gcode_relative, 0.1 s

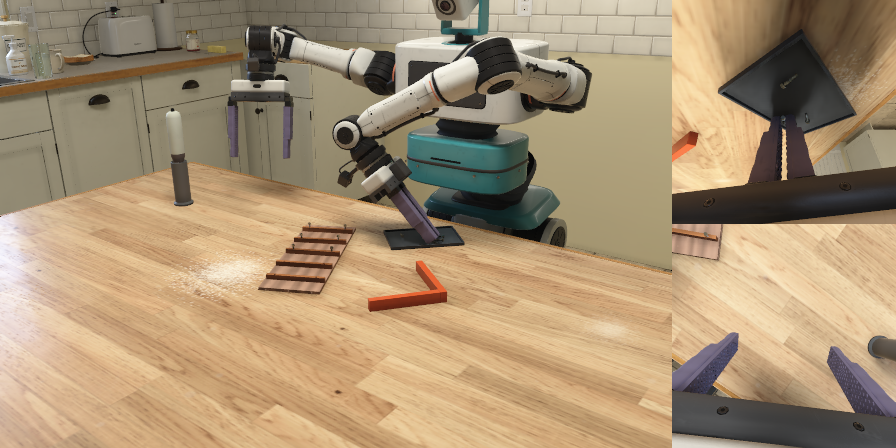R 424 -328 889, 21 11 -97, 46 -89 0, 117. L 403 130 781, -18 62 -77, -96 -28 0, 6. Base. Camera 1455 799 1275, -71 -62 -35, -65 76 -3

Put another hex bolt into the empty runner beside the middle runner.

T2 G91 G1 X0.1 Y-0.1 Z4.3 A0.1 B0.0 C0.5 S5.2
